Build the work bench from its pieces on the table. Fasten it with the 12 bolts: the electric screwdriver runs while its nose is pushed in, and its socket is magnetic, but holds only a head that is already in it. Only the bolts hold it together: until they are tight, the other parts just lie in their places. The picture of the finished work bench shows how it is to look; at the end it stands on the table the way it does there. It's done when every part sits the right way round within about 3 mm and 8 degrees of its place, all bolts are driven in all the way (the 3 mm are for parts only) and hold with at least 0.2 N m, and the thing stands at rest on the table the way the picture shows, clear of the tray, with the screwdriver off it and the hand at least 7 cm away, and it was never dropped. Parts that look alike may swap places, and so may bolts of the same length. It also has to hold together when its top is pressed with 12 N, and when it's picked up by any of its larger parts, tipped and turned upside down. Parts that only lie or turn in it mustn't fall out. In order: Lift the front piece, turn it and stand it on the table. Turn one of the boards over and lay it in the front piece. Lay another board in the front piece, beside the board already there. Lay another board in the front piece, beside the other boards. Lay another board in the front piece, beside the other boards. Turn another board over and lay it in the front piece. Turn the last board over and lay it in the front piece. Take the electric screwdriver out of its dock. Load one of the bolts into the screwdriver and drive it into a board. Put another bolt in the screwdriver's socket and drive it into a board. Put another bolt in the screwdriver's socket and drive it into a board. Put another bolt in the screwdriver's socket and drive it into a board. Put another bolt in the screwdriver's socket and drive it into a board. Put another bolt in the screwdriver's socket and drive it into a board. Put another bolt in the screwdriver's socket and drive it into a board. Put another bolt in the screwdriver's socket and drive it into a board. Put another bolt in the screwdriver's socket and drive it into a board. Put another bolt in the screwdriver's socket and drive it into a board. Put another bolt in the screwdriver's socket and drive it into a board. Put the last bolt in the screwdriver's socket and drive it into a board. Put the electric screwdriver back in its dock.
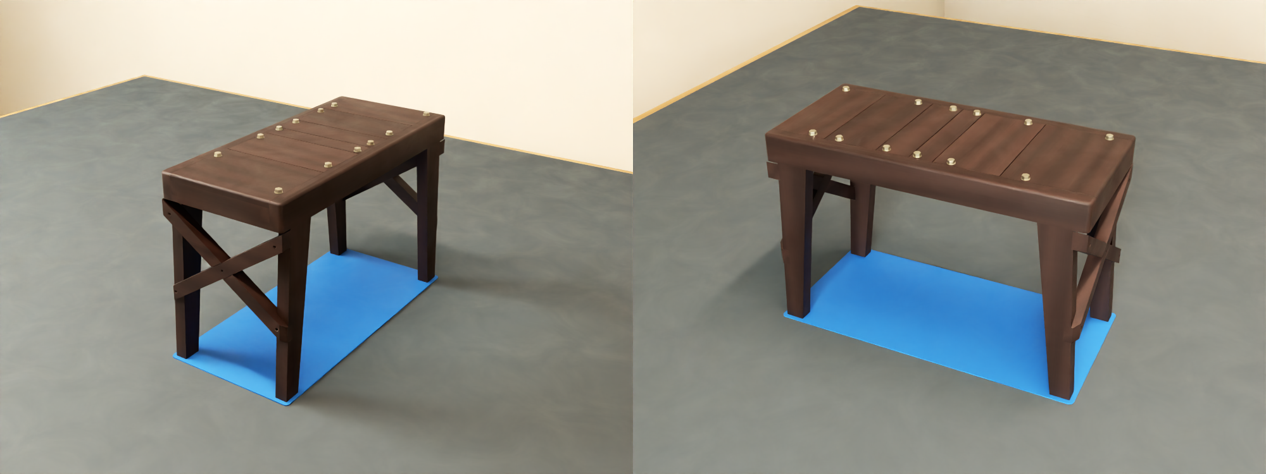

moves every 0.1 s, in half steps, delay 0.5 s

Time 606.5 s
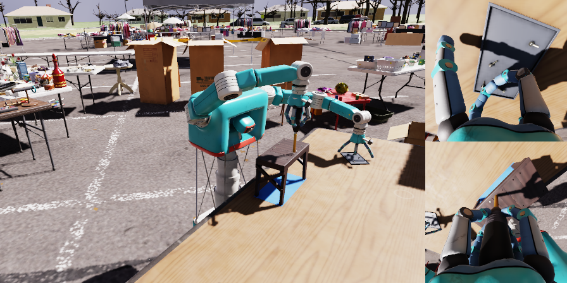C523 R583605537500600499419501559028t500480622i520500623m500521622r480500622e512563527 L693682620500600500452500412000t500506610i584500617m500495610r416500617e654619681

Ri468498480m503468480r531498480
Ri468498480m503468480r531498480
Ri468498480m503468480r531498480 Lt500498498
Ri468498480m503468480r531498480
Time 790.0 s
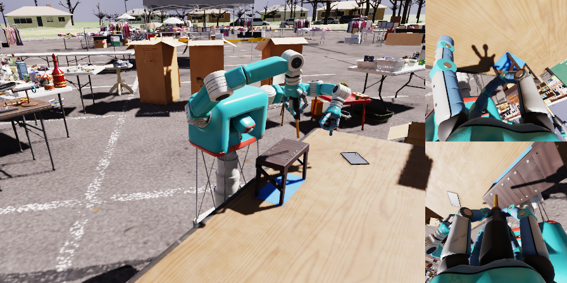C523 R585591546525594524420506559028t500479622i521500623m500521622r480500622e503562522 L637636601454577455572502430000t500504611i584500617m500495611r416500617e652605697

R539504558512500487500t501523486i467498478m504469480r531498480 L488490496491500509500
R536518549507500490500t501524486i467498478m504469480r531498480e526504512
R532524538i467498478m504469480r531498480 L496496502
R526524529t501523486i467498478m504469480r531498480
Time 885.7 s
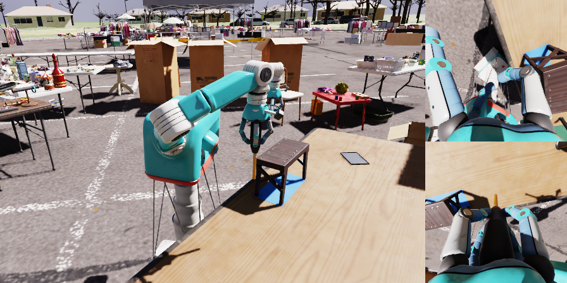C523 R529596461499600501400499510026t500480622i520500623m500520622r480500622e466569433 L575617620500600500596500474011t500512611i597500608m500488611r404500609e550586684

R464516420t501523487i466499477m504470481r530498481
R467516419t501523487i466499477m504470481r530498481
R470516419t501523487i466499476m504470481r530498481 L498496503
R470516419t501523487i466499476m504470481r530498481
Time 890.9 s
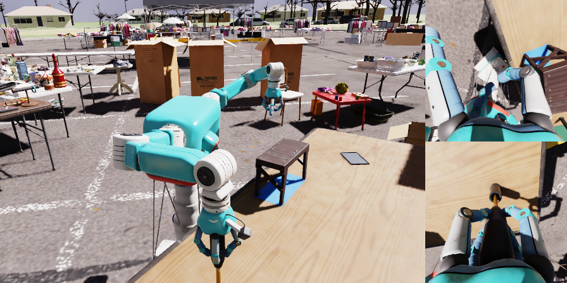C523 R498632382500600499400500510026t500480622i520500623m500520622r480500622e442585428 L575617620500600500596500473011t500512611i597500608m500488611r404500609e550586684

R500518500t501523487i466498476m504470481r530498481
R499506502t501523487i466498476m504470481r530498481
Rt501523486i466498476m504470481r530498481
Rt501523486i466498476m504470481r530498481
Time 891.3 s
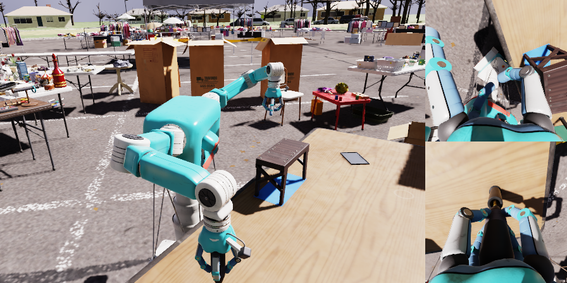C523 R498644382500600499401500510026t500480622i520500623m500520622r480500622e442586427 L575617620500600500596500473011t500512611i597500608m500488611r404500609e550586684

Rt501523486i466498476m504470481r530498481
Rt501523487i466498476m504470481r530497481
R500496500t501523487i466498476m504470481r530497481
R500500500t501523487i466498476m504470481r530497481
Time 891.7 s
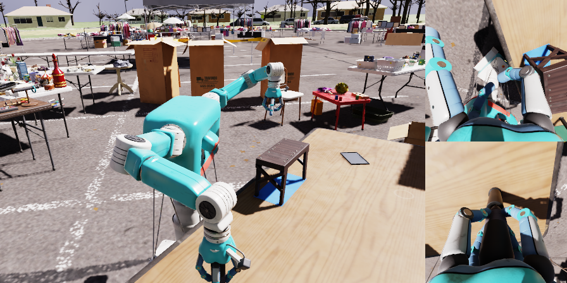C523 R498649382500600499401500510026t500480622i520500623m500520622r480500622e442586427 L575617620500600500596500473011t500512611i597500608m500488611r404500609e550586684

R499502502t501523486i466498476m504470481r530497481
R499502502t501523486i466498476m504470481r530497481
R499500502t501523487i466498476m504470481r530497481
R497502500t501523487i466498477m504470481r530497481
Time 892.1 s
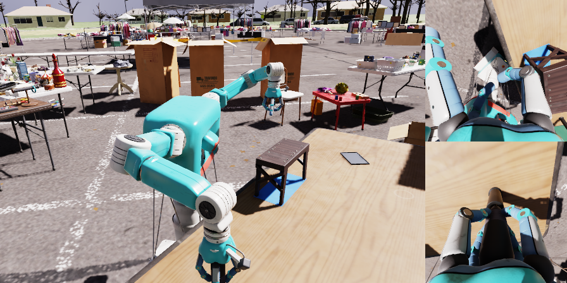C523 R498649382500600499401500510026t500480622i520500623m500520622r480500622e442586427 L575617620500600500596500473011t500512611i597500608m500488611r404500609e550586684

R497504500t501523487i466498477m504470481r530497481
R499496502t501523487i466498476m504470481r530497481
R497496500t501523487i466497477m504470481r530497481
R497496500t501523487i466497477m504470481r530497481
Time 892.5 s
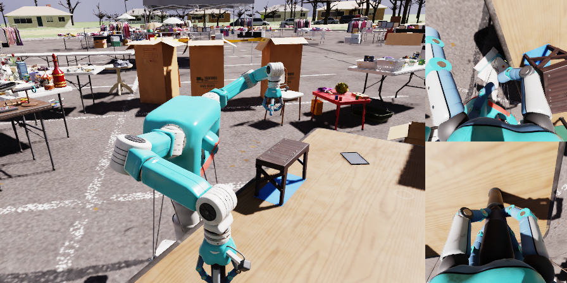C523 R499650382500600499401500510026t500480622i520500623m500520622r480500622e442587427 L575617620500600500596500473011t500512611i597500608m500488611r404500609e550586684

Rt501523487i466497476m504470481r530497481
Rt501523487i466497477m504470481r530497481
Rt501523487i466497477m504470481r530497481
Rt501523487i466497477m504470481r530497481
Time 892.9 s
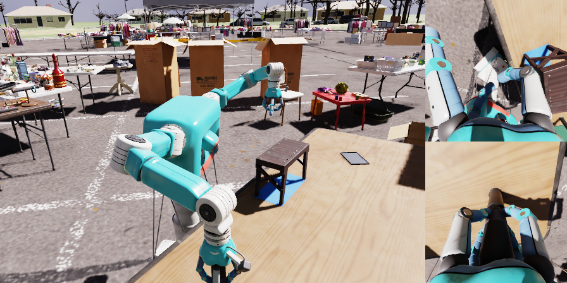C523 R499650382500600499401500510026t500480622i520500623m500520622r480500622e442587427 L575617620500600500596500473011t500512611i597500608m500488611r404500609e550586684

R497498500t500514493i477498488m502481490r520498490
Rt500503499i496500499m501496499r504500499
Rt500499500i501500500m500501500r499500500
R497498500t500498500i502500500m500502500r498500500
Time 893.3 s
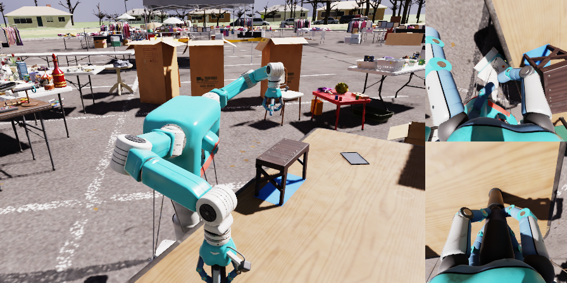C523 R499650382500600499401500510026t500480622i520500623m500520622r480500622e442587427 L575617620500600500596500473011t500512611i597500608m500488611r404500609e550586684

Rt500497500i503500500m500503500r497500500
Rt500494500i507500500m500507500r494500500
Rt500484500i516500499m500516500r484500500
Rt500478500i520500500m500521500r479500500
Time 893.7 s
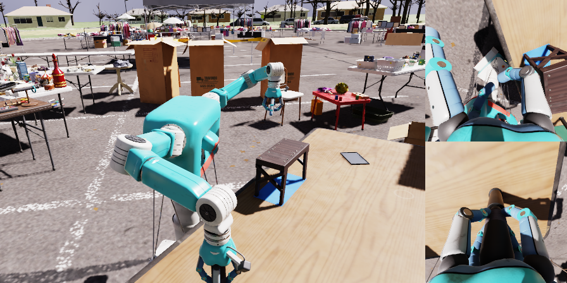C523 R498650382500600499401500510030t500478623i522500623m500521623r478500623e442587427 L575617620500600500596500473011t500512611i597500608m500488611r404500609e550586684

Rt500484500
Rt500492500r490500500
hold
hold
hold
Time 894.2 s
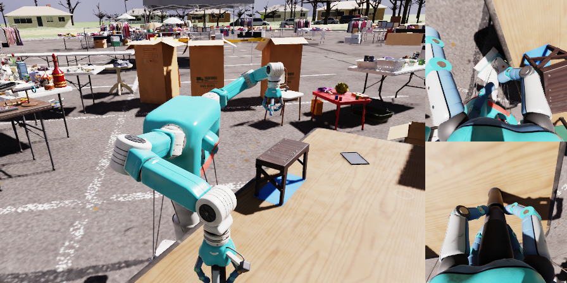C523 R498651382500600499401500510050t500467623i532500623m500531623r469500623e442587427 L575617620500600500596500473011t500512611i597500608m500488611r404500609e550586684

hold
hold
hold
hold
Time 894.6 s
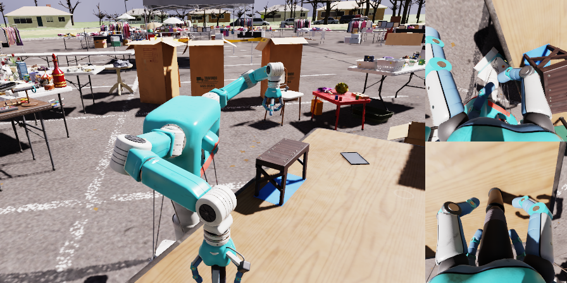C523 R498651382500600499401500510076t500455623i544500623m500544623r456500623e442587427 L575617620500600500596500473011t500512611i597500608m500488611r404500609e550586684

hold
R499492502
R499484502
R498472499
R498460499
R498446499
R500434500
R499426502
R497424500
R498426499
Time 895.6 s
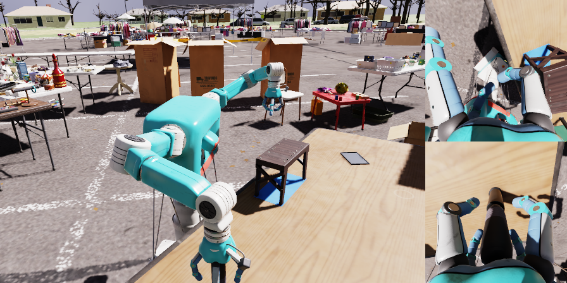C523 R498647382500600499401500510076t500455623i544500623m500544623r456500623e442586427 L575617620500600500596500473011t500512611i597500608m500488611r404500609e550586684

R500430500
R500438500
R499448502
R499462502
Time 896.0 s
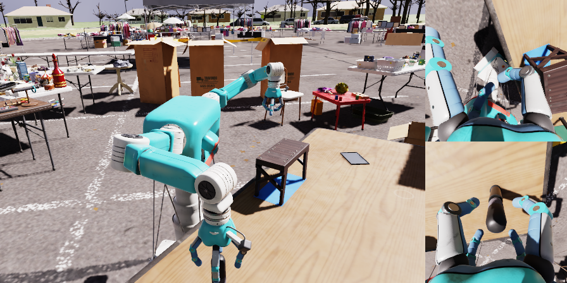C523 R498633382500600499401500510076t500455623i544500623m500544623r456500623e442585428 L575617620500600500596500473011t500512611i597500608m500488611r404500609e550586684

R499474502
hold
hold
R498496499
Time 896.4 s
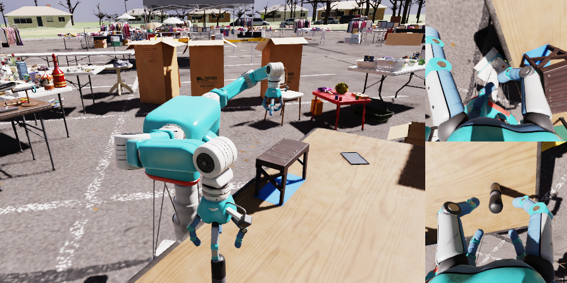C523 R498619382500600499401500510076t500455623i544500623m500544623r456500623e445583428 L575617620500600500596500473011t500512611i597500608m500488611r404500609e550586684

hold
R499496502
hold
hold
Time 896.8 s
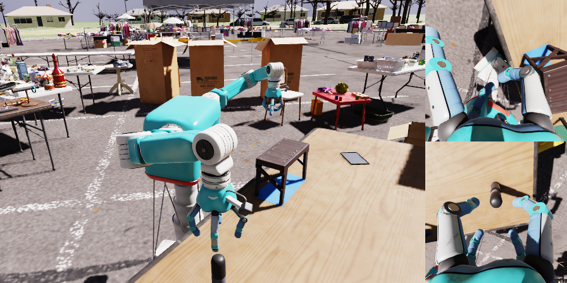C523 R498615382500600499400500510076t500455623i544500623m500544623r456500623e446583428 L575617620500600500596500473011t500512611i597500608m500488611r404500609e550586684

hold
hold
hold
hold
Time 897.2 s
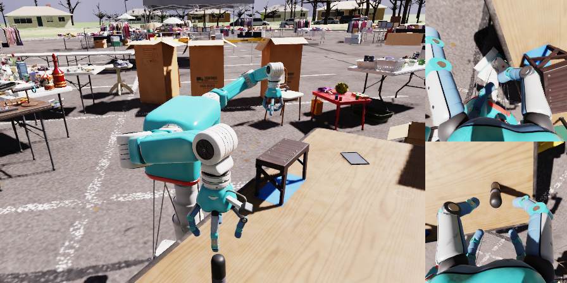C523 R498615382500600499400500510076t500455623i544500623m500544623r456500623e446583428 L575617620500600500596500473011t500512611i597500608m500488611r404500609e550586684

hold
hold
hold
hold
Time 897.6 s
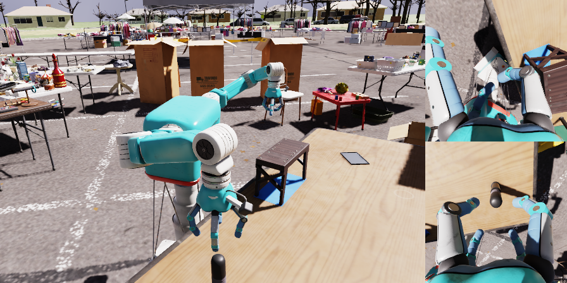C523 R498615382500600499400500510076t500455623i544500623m500544623r456500623e446583428 L575617620500600500596500473011t500512611i597500608m500488611r404500609e550586684

hold
hold
hold
hold
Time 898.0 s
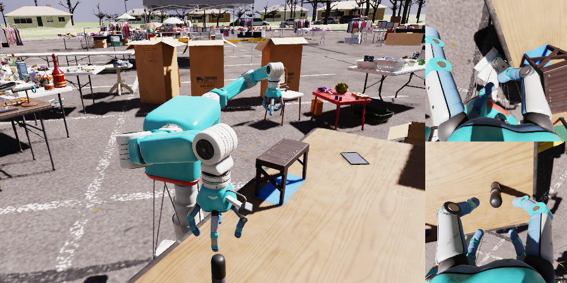C523 R498615382500600499400500510076t500455623i544500623m500544623r456500623e446583428 L575617620500600500596500473011t500512611i597500608m500488611r404500609e550586684

hold
hold
hold
hold
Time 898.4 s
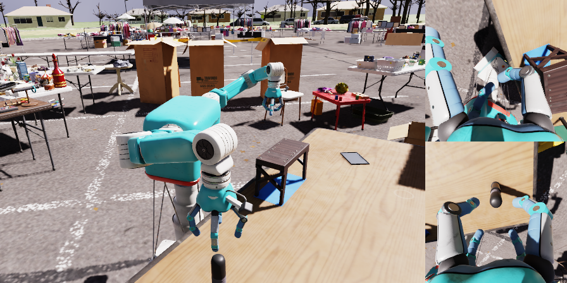C523 R498615382500600499400500510076t500455623i544500623m500544623r456500623e446583428 L575617620500600500596500473011t500512611i597500608m500488611r404500609e550586684

hold
hold
hold
hold
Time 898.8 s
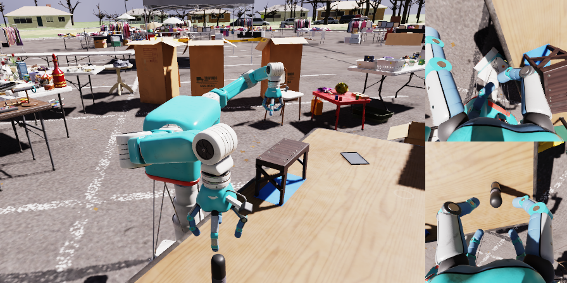C523 R498615382500600499400500510076t500455623i544500623m500544623r456500623e446583428 L575617620500600500596500473011t500512611i597500608m500488611r404500609e550586684

done
